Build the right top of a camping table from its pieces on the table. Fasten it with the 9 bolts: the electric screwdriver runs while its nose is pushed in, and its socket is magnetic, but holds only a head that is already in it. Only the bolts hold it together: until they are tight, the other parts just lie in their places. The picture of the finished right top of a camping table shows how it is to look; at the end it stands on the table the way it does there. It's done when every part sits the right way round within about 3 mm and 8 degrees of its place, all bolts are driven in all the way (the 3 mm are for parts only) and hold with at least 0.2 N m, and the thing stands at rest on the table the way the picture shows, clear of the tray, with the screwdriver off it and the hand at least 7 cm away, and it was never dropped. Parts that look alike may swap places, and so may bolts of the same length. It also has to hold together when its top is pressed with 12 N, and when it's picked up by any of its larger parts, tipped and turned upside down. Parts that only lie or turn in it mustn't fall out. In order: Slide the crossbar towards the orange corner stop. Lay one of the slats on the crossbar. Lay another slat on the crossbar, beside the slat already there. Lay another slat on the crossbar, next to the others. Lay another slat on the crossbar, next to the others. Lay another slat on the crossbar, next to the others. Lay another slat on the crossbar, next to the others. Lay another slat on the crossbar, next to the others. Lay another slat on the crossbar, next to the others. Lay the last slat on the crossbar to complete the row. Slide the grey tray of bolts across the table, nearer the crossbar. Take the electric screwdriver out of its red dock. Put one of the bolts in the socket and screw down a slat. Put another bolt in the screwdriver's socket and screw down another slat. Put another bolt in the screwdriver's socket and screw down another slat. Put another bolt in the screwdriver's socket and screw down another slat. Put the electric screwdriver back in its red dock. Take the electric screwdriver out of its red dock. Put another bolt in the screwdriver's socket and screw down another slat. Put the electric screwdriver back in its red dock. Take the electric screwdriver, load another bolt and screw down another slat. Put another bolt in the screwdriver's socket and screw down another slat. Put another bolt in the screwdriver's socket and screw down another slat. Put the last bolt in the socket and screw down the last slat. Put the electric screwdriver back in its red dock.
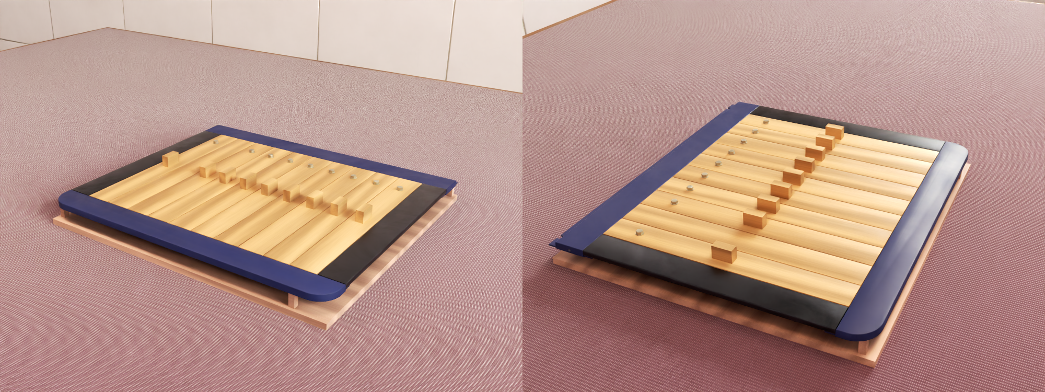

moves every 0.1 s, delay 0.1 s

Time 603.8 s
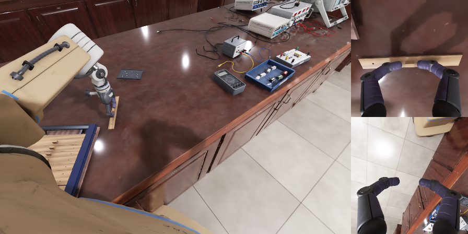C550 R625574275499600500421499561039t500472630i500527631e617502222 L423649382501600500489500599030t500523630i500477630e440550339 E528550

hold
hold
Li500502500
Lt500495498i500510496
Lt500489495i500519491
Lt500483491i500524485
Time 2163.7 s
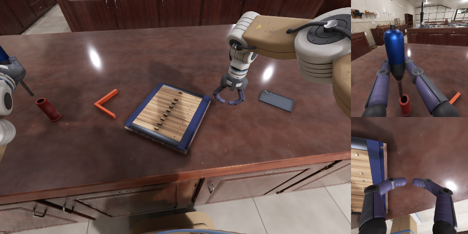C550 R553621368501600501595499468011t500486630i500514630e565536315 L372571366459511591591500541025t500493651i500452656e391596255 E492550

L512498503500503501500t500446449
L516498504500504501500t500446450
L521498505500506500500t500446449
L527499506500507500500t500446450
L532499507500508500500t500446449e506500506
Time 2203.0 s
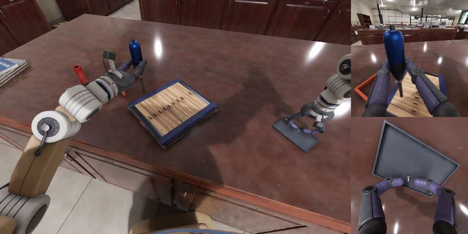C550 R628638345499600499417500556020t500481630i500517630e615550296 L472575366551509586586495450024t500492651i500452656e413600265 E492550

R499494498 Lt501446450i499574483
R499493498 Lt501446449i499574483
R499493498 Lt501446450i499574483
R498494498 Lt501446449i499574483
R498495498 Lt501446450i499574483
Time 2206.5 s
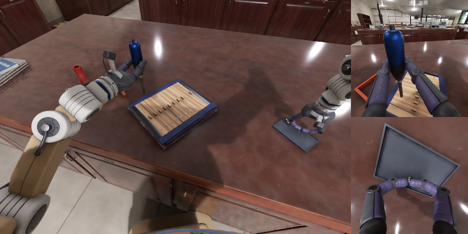C550 R628638344499600500418499558009t500486629i500511629e617550295 L472575366551509586586495450024t500492651i500452656e413600265 E492550

Lt501446449i499574483
R498500498 Lt501446450i499574483
Ri500501500 Lt501446449i499574483
R499500498 Lt501446450i499574483
Lt501446449i499574483
R499498498 Lt501446450i499574483
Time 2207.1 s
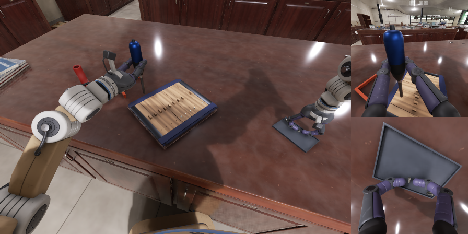C550 R628639344499600500418499558014t500484630i500514630e617551295 L472575366551509586586495450024t500492651i500452656e413600266 E492550

Rt500500501 Lt501446449i499574483
Lt501446450i499574483
Ri500501501 Lt501446449i499574483
Lt501446450i499574483
Lt501446449i499574483
Lt501446450i499574483
Lt501446449i499574483
Lt501446450i499574483
Lt501446449i499574483
R499499498 Lt501446450i499574483
R499501498i500501500 Lt501446449i499574483
R499503498t500501499i500498499 Lt501446450i499574483
R499504499t500505498i500492497 Lt501446449i499574483
Rt500508496i500487493 Lt501446450i499574483
R499503498t500508496i500487493 Lt501446449i499574483
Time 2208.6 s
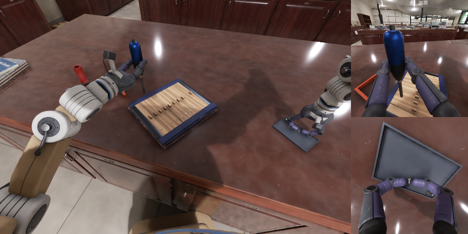C550 R628640345499600500418499558010t500486628i500513629e616551296 L473575367551509586586495450024t500492651i500452656e414600266 E492550

Rt500505499i500492497 Lt501446450i499574483
R499502497t500501502i500497501 Lt501446449i499574483
R499503497t500497504i500503504 Lt501446450i499574483
R499504497i500504504 Lt501446449i499574483
Rt500496504 Lt501446450i499574483
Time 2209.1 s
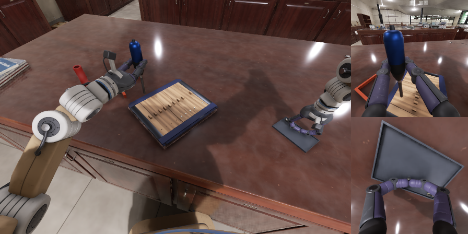C550 R628640345499600500418499558000t500491626i500506626e616552296 L473575367551509586586495450024t500492651i500452656e414600266 E492550

R499505497i500505504 Lt501446449i499574483
Rt500498503i500503502 Lt501446450i499574483
Rt500500502i500500501 Lt501446449i499574483
Rt500502501i500496499 Lt501446450i499574483
Rt500505500i500492497 Lt501446449i499574483
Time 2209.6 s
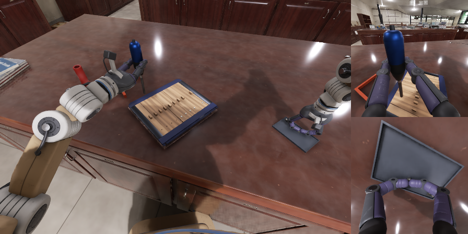C550 R628640345499600500418499558000t500491625i500506626e616552296 L473575367551509586586495450024t500492651i500452656e414600266 E492550

Lt501446450i499574483
Rt500506500i500491497 Lt501446449i499574483
Lt501446450i499574483
Rt500506499 Lt501446449i499574483
Lt501446450i499574483
Lt501446449i499574483
Lt501446450i499574483
Lt501446449i499574483
Lt501446450i499574483
Lt501446449i499574483
R499504498t500510496i500484491 Lt501446450i499574483
R499503498t500512494i500482488 Lt501446449i499574483
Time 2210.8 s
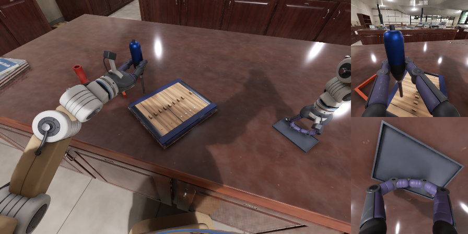C550 R628640345499600500418499558000t500492626i500507626e616552296 L473575367551509586586495450024t500492651i500452656e414600266 E492550

R499502498i500481488 Lt501446450i499574483
R499501498t500513494 Lt501446449i499574483
R499500498 Lt501446450i499574483
R499499498i500480487 Lt501446449i499574483
Rt500511494i500481488 Lt501446450i499574483
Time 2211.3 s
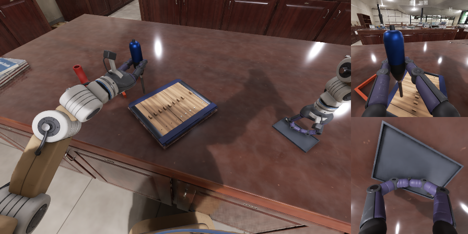C550 R628640345498600500418499558000t500492627i500507627e616551296 L473575367551509586586495450024t500492651i500452656e414600266 E492550

Rt500511493i500481487 Lt501446449i499574483
R499500498 Lt501446450i499574483
R499499498 Lt501446449i499574483
Lt501446450i499574483
Lt501446449i499574483
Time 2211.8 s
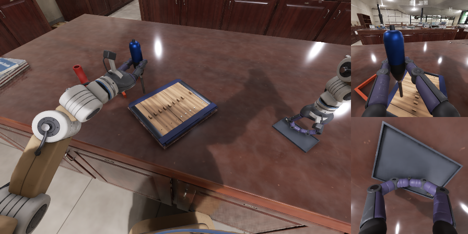C550 R628640345498600500418499558000t500493627i500506628e616551296 L473575367551509586586495450024t500492651i500452656e413600266 E492550

Rt500513492i500480485 Lt501446450i499574483
R500499497i500479485 Lt501446449i499574483
Rt500514491i500478484 Lt501446450i499574483
Rt500512492i500479485 Lt501446449i499574483
R499499498t500510494i500482488 Lt501446450i499574483
Rt500508495i500486491 Lt501446449i499574483
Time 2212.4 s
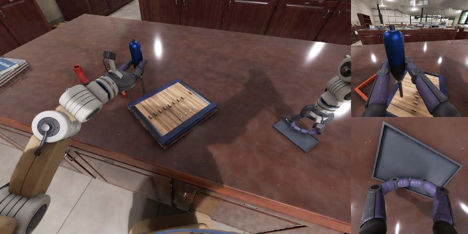C550 R628639345498600500418499558000t500493628i500507628e617551296 L473575367551509586586495450024t500492651i500452656e413600266 E492550

Rt500506497i500489494 Lt501446450i499574483
Rt500503499i500492496 Lt501446449i499574483
Ri500493496 Lt501446450i499574483
R499499498t500504498 Lt501446449i499574483
Ri500492495 Lt501446450i499574483
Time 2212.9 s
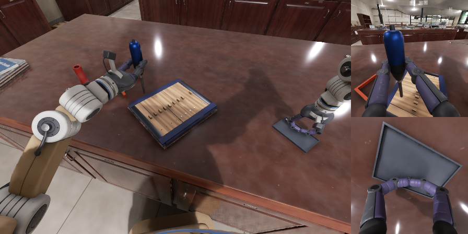C550 R628639345499600500418499558000t500493628i500506629e616551296 L473575367551509586586495450024t500492651i500452656e413600266 E492550

Rt500505497i500491494 Lt501446449i499574483
R499498498i500490494 Lt501446450i499574483
Rt500506497 Lt501446449i499574483
Rt500506496i500489493 Lt501446450i499574483
Rt500507496i500488492 Lt501446449i499574483
Lt501446450i499574483
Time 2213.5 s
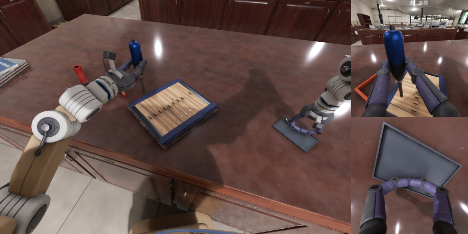C550 R628639345499600500418499558000t500493628i500506629e616551296 L472575366551509586586495450024t500492651i500452656e413600265 E492550

R499497498t500508495i500487491 Lt501446449i499574483
Ri500486491 Lt501446450i499574483
Ri500485490 Lt501446449i499574483
Rt500509494i500485489 Lt501446450i499574483
R499497497i500484488 Lt501446449i499574483
R499495497t500510493 Lt501446450i499574483
R498494498i500483488 Lt501446449i499574483
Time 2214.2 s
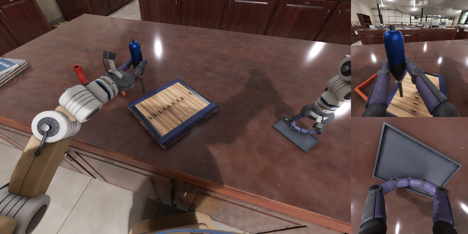C550 R628639344499600500418499558000t500493628i500506629e617550295 L472575366551509586586495450024t500492651i500452656e413600265 E492550

R498493498t500508495i500487491 Lt501446450i499574483
R499492498t500506497i500490494 Lt501446449i499574483
R499492498t500503499i500494497 Lt501446450i499574483
R499494498t500502500i500496498 Lt501446449i499574483
R499496498t500502499 Lt501446450i499574483
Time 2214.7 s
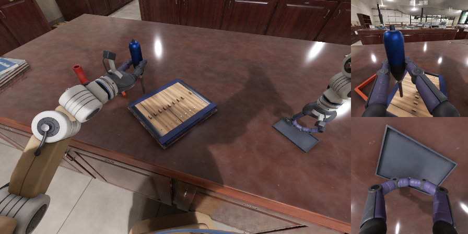C550 R628636344499600500418499558000t500493629i500506629e617549295 L472575366551509586586495450024t500492651i500452656e413600265 E492550

Rt500503498i500495496 Lt501446449i499574483
Ri500494496 Lt501446450i499574483
Rt500504498i500493496 Lt501446449i499574483
Ri500492495 Lt501446450i499574483
Rt500505497i500491494 Lt501446449i499574483
Lt501446450i499574483
Rt500506496i500490493 Lt501446449i499574483
Ri500489493 Lt501446450i499574483
Ri500488492 Lt501446449i499574483
Rt500507495 Lt501446450i499574483
Ri500487491 Lt501446449i499574483
Rt500508495 Lt501446450i499574483
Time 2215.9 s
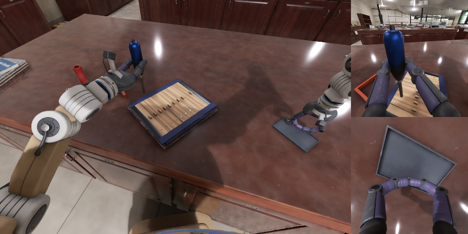C550 R628636344499600500418499558000t500493629i500506630e617549295 L472575366551509586586495450024t500492651i500452656e413600265 E492550

Ri500486490 Lt501446449i499574483
R499497498t500509494i500485489 Lt501446450i499574483
Rt500510494i500484489 Lt501446449i499574483
R499498498i500484488 Lt501446450i499574483
Rt500510493i500483487 Lt501446449i499574483
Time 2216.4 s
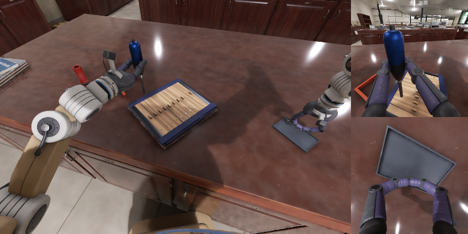C550 R628635344499600500418499558000t500493629i500506630e618549295 L472575366551509586586495450024t500492651i500452656e413600265 E492550

Rt500511492i500482486 Lt501446450i499574483
Ri500481486 Lt501446449i499574483
Ri500481485 Lt501446450i499574483
Rt500512492i500480485 Lt501446449i499574483
Rt500512491i500480484 Lt501446450i499574483
Rt500513490i500479483 Lt501446449i499574483
Lt501446450i499574483
Rt500514490i500478482 Lt501446449i499574483
Ri500478483 Lt501446450i499574483
Rt500511492i500481486 Lt501446449i499574483
Rt500509494i500484489 Lt501446450i499574483
Rt500506496i500488492 Lt501446449i499574483
Rt500504498i500491495 Lt501446450i499574483
R499500498t500502499i500494497 Lt501446449i499574483
R499502498t500503498i500493496 Lt501446450i499574483
R499503498i500492495 Lt501446449i499574483
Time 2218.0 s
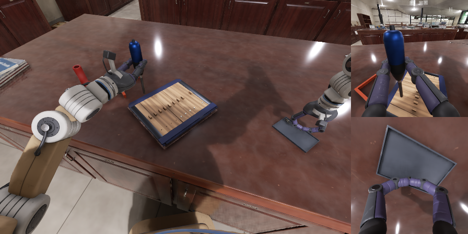C550 R628636344499600500418499558000t500493630i500506630e617549295 L472575366551509586586495450024t500492651i500452656e413600265 E492550

R498503498t500505497i500492494 Lt501446450i499574483
R498503498i500491494 Lt501446449i499574483
Rt500506496i500490493 Lt501446450i499574483
Lt501446449i499574483
Rt500507496i500489492 Lt501446450i499574483
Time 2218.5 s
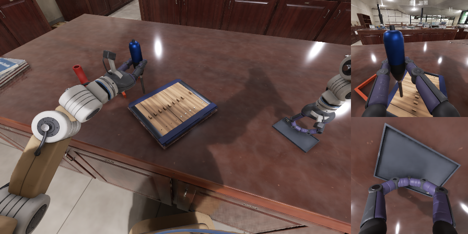C550 R628638344499600500418499558000t500493630i500506630e617550295 L472575366551509586586495450024t500492651i500452656e413600265 E492550

Rt500507495i500488491 Lt501446449i499574483
Ri500487491 Lt501446450i499574483
Lt501446449i499574483
Rt500504498i500494496 Lt501446450i499574483
Rt500499500i500501500 Lt501446449i499574483
Rt500497500i500502500 Lt501446450i499574483
Rt500495500i500505500 Lt501446449i499574483
Rt500493500i500508500 Lt501446450i499574483
Lt501446449i499574483
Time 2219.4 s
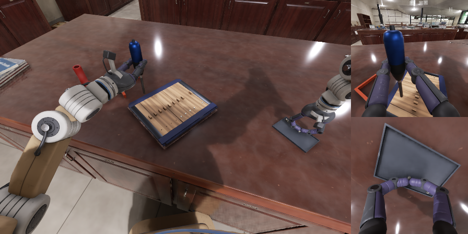C550 R628638344499600500418499558001t500490630i500508630e617550295 L472575366551509586586495450024t500492651i500452656e413600265 E492550

Lt501446450i499574483
Lt501446449i499574483
Rt500499500 Lt501446450i499574483
Lt501446449i499574483
R499497498 Lt501446450i499574483
R499496498e497496504 Lt501446449i499574483
R499494498 Lt501446450i499574483
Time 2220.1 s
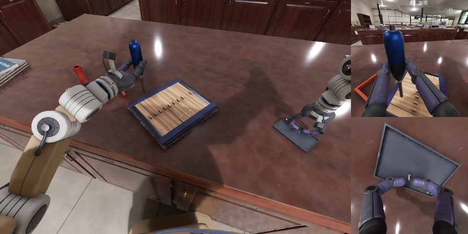C550 R628638344499600500418499558013t500485630i500514630e617550295 L472575366551509586586495450024t500492651i500452656e413600265 E492550

R498493498 Lt501446449i499574483
R499493498 Lt501446450i499574483
R499494498 Lt501446449i499574483
R499495498 Lt501446450i499574483
Lt501446449i499574483
